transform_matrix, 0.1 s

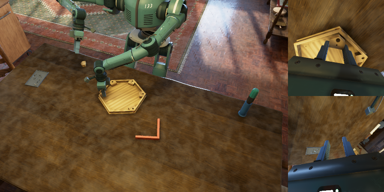R 429 -275 265, 50 0 -87, 61 71 35, 37. L 506 -74 58, 0 0 -100, -91 -42 0, 39. Base. Camera 1258 502 1111, -59 -24 -77, -38 92 0
right matrix: -0.615 0.610 0.499 0.429 0.705 0.709 0.001 -0.275 -0.353 0.352 -0.867 0.265; gripper: 0.037
left matrix: 0.422 -0.906 -0.005 0.506 -0.906 -0.422 0.002 -0.074 -0.004 0.004 -1.000 0.058; gripper: 0.039
base: 0.000 0.000 0.000

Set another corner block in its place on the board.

right matrix: -0.615 0.610 0.499 0.429 0.705 0.709 0.001 -0.274 -0.353 0.352 -0.867 0.265
left matrix: 0.422 -0.906 -0.005 0.506 -0.906 -0.422 0.002 -0.074 -0.004 0.004 -1.000 0.055; gripper: 0.000
